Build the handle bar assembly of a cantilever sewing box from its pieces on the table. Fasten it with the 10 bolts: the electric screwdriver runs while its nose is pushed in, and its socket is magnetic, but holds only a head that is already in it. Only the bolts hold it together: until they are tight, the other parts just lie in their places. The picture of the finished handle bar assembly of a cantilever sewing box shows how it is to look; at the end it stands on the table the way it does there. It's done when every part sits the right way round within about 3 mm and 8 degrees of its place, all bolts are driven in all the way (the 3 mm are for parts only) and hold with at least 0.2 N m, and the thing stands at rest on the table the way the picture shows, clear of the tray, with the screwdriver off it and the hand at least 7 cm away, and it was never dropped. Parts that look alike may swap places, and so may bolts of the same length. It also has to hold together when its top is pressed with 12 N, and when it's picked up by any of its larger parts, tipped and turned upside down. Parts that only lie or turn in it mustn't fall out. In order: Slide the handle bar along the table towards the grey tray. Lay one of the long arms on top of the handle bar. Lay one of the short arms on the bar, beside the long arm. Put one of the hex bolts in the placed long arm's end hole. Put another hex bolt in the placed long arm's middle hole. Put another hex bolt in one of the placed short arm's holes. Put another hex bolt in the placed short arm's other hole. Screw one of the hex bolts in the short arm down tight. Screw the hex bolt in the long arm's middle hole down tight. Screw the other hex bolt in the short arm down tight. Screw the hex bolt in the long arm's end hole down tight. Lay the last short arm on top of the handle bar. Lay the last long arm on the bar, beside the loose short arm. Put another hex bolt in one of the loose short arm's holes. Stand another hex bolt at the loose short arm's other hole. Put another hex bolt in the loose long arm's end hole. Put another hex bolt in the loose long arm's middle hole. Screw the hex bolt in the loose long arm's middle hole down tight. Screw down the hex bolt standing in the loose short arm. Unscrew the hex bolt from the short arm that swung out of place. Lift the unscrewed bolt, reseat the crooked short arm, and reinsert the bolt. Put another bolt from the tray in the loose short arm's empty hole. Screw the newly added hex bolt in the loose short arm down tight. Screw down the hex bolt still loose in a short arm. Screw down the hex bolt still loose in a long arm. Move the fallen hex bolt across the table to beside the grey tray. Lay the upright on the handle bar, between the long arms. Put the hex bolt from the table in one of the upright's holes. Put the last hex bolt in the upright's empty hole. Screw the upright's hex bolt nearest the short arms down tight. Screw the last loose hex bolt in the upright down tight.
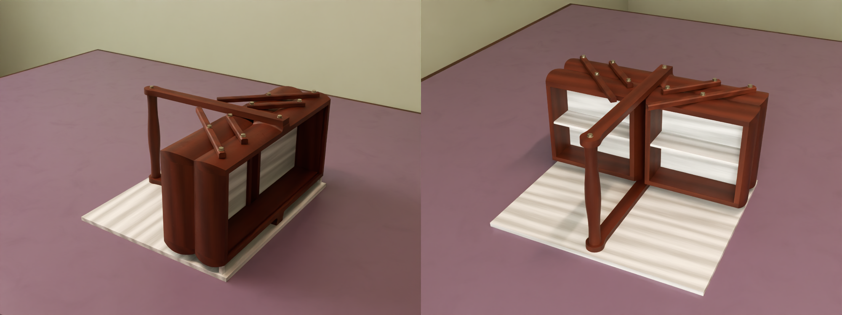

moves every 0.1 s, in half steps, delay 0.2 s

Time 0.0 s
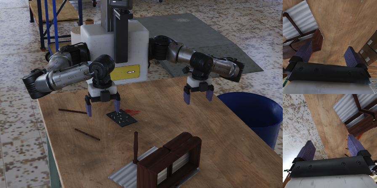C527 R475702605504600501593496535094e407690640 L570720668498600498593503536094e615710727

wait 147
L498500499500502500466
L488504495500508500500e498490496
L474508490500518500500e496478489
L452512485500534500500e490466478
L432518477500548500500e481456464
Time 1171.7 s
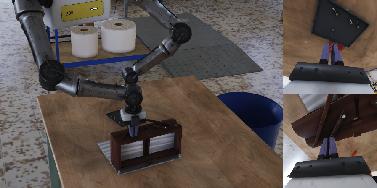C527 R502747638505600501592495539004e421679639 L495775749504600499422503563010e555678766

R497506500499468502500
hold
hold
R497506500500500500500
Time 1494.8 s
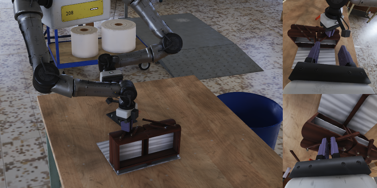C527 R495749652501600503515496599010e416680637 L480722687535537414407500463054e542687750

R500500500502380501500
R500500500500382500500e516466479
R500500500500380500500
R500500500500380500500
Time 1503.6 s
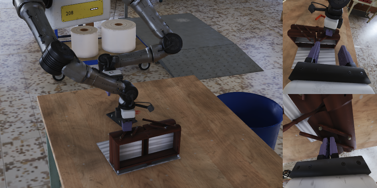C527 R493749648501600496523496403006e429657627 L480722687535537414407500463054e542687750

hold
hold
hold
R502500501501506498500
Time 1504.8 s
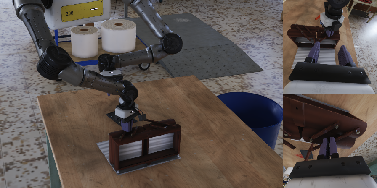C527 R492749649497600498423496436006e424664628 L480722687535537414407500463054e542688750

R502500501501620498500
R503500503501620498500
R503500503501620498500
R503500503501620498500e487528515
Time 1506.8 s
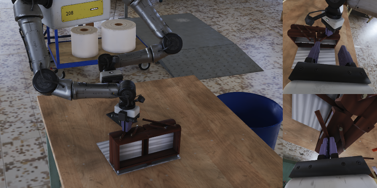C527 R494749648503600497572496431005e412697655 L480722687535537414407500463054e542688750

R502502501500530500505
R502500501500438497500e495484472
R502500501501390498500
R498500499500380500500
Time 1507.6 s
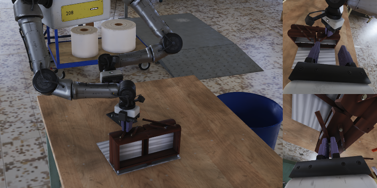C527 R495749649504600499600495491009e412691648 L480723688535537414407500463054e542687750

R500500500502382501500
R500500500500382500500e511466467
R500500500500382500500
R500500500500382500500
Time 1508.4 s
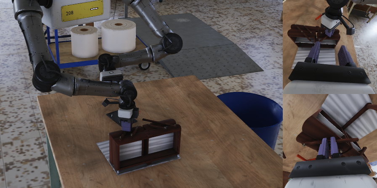C527 R494749652501600504488496599009e416678635 L480723687535537414407500463054e542687750

R500498500500382500500
R500498500500382500500
R500500500500382500500e516468485
R501500498500380500500
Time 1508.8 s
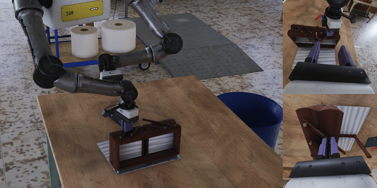C527 R493749652497600503421496562009e420671631 L480723687535537414407500463054e542687750

R500500500500380500500
R500500500500382500500
R500500500500382500500
R500500500500382500500e518470492
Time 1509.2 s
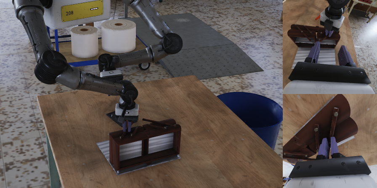C527 R492749651496600499403496477009e423665629 L480723687535537414407500463054e542687750

R500500500500380500500
R500500500500380500491
R500500500500382500500
R500500500500388500500
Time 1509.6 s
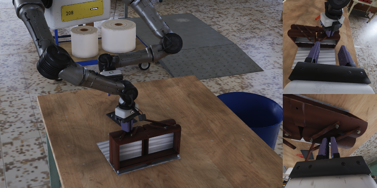C527 R492749649498600496457496410009e427659627 L480722687535537414407500463054e542687750

R500500500500426500500
R502500501502470501500
hold
hold
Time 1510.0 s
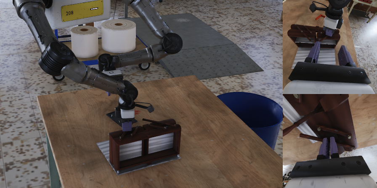C527 R493749648501600496522496403005e429657627 L480723687535537414407500463054e542687750

hold
hold
hold
hold
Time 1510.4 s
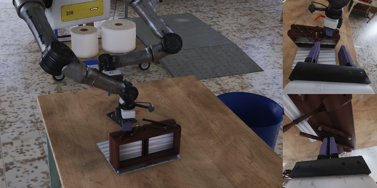C527 R493749648500600496522496403005e429657627 L480723687535537414407500463054e542687750

hold
hold
hold
R500500503500532500500
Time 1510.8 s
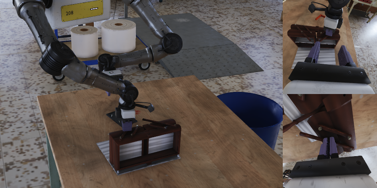C527 R493749648500600496522496403005e429657627 L480722687535537414407500463054e542687750

R500502503500580500500e492510501
R500502503501610498500
R502502501500620500500
R502502501500620500500
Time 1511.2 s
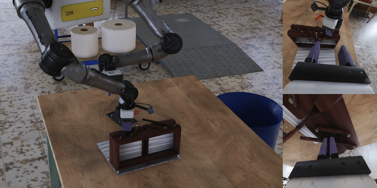C527 R492749648499600496473496404005e427659627 L480723687535537414407500463054e542688750

R502502501500620500500
R502502501500620500500e486524507
R502502504501620498500
R502502504501620498500
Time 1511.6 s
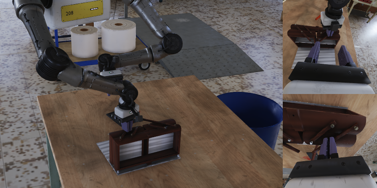C527 R492749650496600498413496451005e424664629 L480722687535537414407500463054e542688750

R502502504501620498500
R503502503500620500500e488526514
R502502501500620500500
R502502501501620498500
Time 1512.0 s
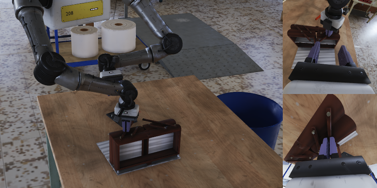C527 R492749651497600502407496537005e420670631 L480722687535537414407500463054e543688750

R502502501501622498500
R500502500500622500500e487528518
R502502501500620500500
R502502501501618498500
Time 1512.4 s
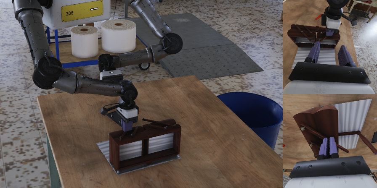C527 R494749652500600504482496598005e417677634 L480722687535537414407500463054e542688750

R500502503501620498500
R500502503501620498500e487530526
R500502503500620500500
R500502503500620500500
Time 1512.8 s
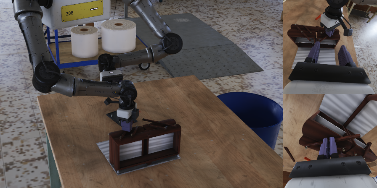C527 R495749650503600502565496576005e414684640 L480722687535537414407500463054e542687750

R500502503501620498500
R502502501501620498500e492532536
R502502501501620498500
R502502501500620500500
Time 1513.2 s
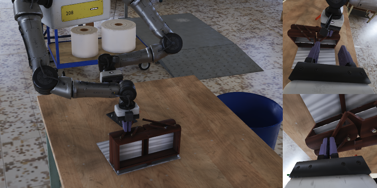C527 R495749649504600499600496497005e412691647 L480723687535537414407500463054e542687750

R502502501500620500500e499530544
R503502503501618498500
R502502501501618498515
R502502501500558500505
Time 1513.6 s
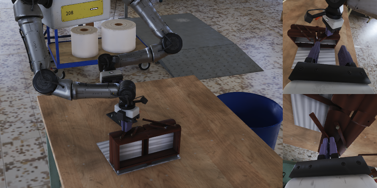C527 R494749648502600496560496420005e412697656 L480723687535537414407500463054e542687750

R502500501500464500500e499490480
R500500497500402500500
R498500496500382500500
R500500500501380498500e500468452
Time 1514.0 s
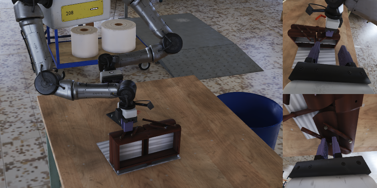C527 R494749648502600496566496425017e412697656 L480723687535537414407500463054e542687750

R499500502500380500500
R498500499500380500500
R500500500502380501500
R500500500502382501500e512464462
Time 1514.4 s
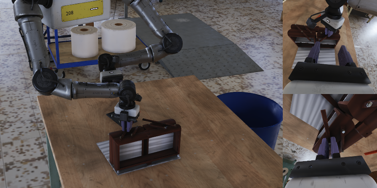C527 R495749649504600499600495495010e412690646 L480722687535537414407500463054e542687750

R501500498500382500500
R501500498500382500500
R499500502502382501500
R500500500502380501500
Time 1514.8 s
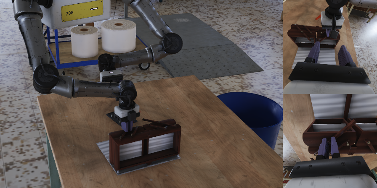C527 R496749651504600502566496575010e415683639 L480722687535537414407500463054e542687750

R500500500500380500500e515464474
R500500500500380500500
R501500498500380500500
R501500498500382500500
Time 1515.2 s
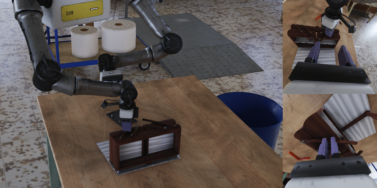C527 R494749652500600504472496596010e418676634 L480723687535537414407500463054e542687750

R500500500500382500500
R500500500500382500500e516468485
R500500500500380500500
R498500499500380500500
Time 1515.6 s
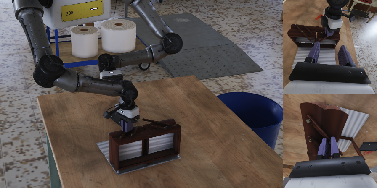C527 R493749652497600502413496548010e421669631 L480722687535537414407500463054e542687750

R500500500500382500500
R500500500500382500500
R500500500500380500500e519470493
R500500500500380500500
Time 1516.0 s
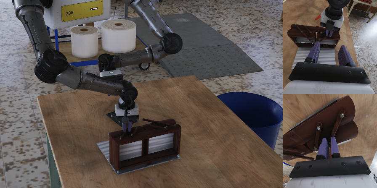C527 R492749650497600499408497462010e424664628 L480723687535537414407500463054e542687750

R501500498500382500490
R500500500500382500500
R500500500500380500500
R502500501500410500500
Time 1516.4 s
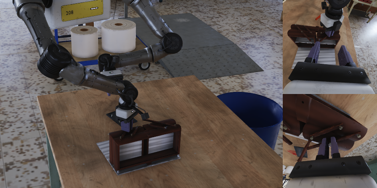C527 R492749648499600496483496402007e427658627 L480723687535537414407500463054e542687750

R502500501500460500500
hold
hold
hold
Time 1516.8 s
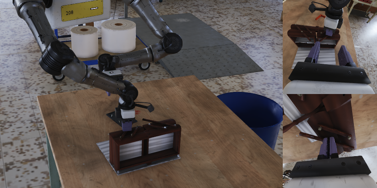C527 R493749648501600496523496403005e429657627 L480723687535537414407500463054e542687750

hold
hold
hold
hold
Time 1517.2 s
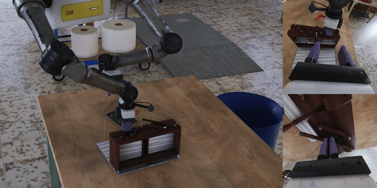C527 R493749648501600496523496403005e429657627 L480722687535537414407500463054e542687750

hold
hold
hold
hold
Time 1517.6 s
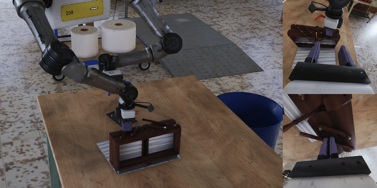C527 R493749648501600496523496403005e429657627 L480722687535537414407500463054e542687750

hold
hold
hold
hold
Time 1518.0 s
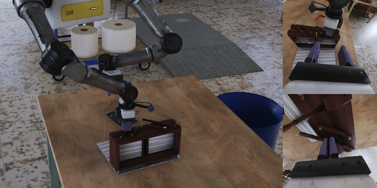C527 R493749648501600496523496403005e429657627 L480722687535537414407500463054e542687750

hold
hold
hold
hold
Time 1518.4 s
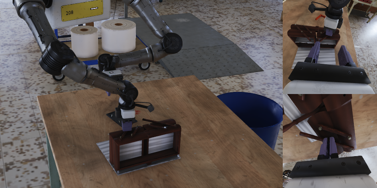C527 R493749648501600496523496403004e429657627 L480722687535537414407500463054e542687750

hold
hold
hold
hold
